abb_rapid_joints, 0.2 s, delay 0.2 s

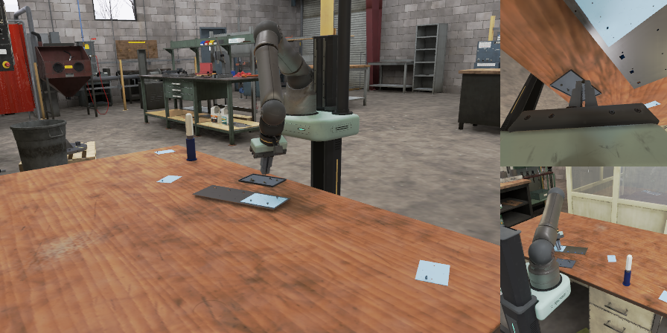R joints -25 59 21 82 -33 67 -13, 479 294 832, -14 -39 -91, 95 -30 -2, 5. Torso joints 559. Base. Camera 1322 1353 1209, -57 -78 -26, -80 60 -3
MoveAbsJ [-25.4,59.4,21.4,81.9,-32.6,67.3,-12.6], vmax, fine, tool0;
g_MoveTo 4.7;
Set_torso [558.9];
Set_base [0.0,0.0,0.0];

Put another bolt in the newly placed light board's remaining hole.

MoveAbsJ [-19.7,57.4,27.2,86.3,-40.9,53.6,-34.7], vmax, fine, tool0;
g_MoveTo 4.3;
